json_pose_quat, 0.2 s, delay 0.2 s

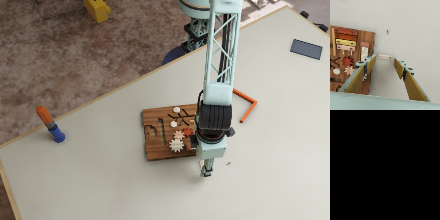R 792 -586 60, 0 0 -100, 91 -42 0, 74. Base. Camera 1098 -937 1103, -47 29 -83, 54 84 -1
{"arm": {"position": [0.792, -0.586, 0.060], "rotation": [0.001, 0.842, 0.539, -0.002], "gripper": 0.074}, "base": [0.000, 0.000, 0.000]}

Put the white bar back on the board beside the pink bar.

{"arm": {"position": [0.791, -0.588, 0.042], "rotation": [0.004, 0.845, 0.535, 0.004]}}
